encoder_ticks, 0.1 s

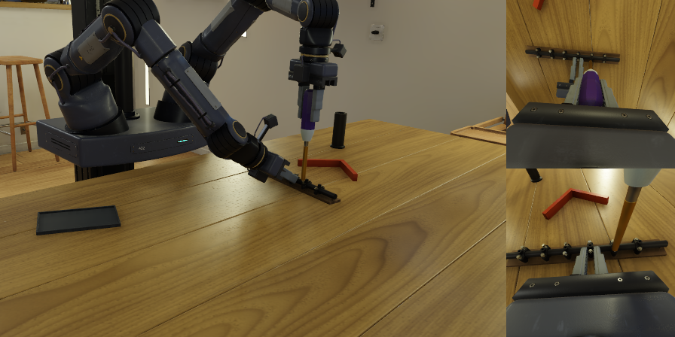R joints -4 67 5 83 64 35 48, 559 91 24, 14 84 -53, 99 -16 0, 11. L joints -14 52 5 55 -23 80 -76, 602 89 186, -1 -1 -100, 99 -16 -1, 32. Torso joints 455. Base. Camera 1265 -798 397, -65 70 -30, 72 69 5
1998,2805,2109,2989,2779,2446,2592,11,1884,2638,2104,2679,1784,2958,1180,32,455,0,0,2048

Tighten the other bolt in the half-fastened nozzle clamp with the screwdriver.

1997,2808,2108,2988,2778,2445,2593,8,1887,2638,2104,2687,1783,2948,1180,0,455,0,0,2048
